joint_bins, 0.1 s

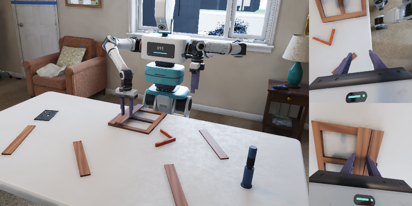R joints 102 9 -126 73 -66 62 55, 524 -65 46, -1 1 -100, -1 -100 -1, 44. L joints 120 67 -105 114 -75 97 -44, 392 318 234, 0 0 -100, -100 0 0, 68. Torso joints 324. Base. Camera 1937 677 767, -86 -34 -37, -38 92 3

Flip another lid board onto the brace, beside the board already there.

127 128 128 128 128 127 128 62 128 128 128 128 128 128 128 135 128 128 128 128
